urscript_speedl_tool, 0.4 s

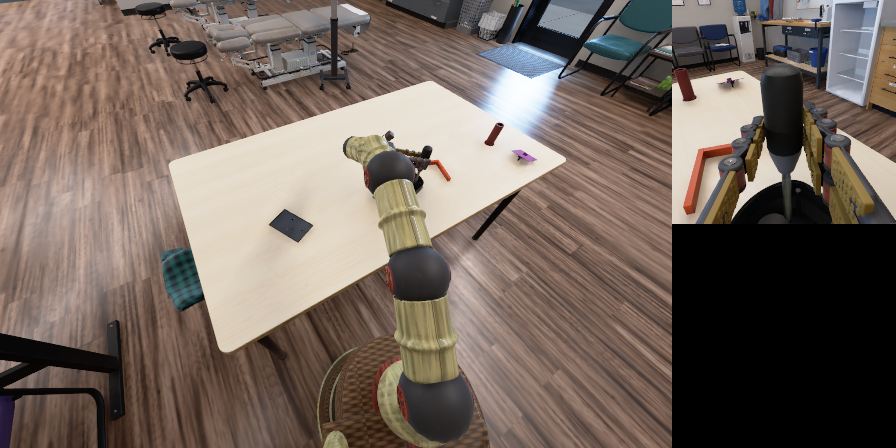R 340 629 766, 98 18 -3, -3 0 -100, 36. Base. Camera 793, 0 81 59, 100 0 0

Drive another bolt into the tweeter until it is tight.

speedl(in_tool([0.009, 0.007, 0.084, 0.01, -0.55, 0.05]), a=5)
rq_move(255)
set_base([0.000, 0.000, 0.000])
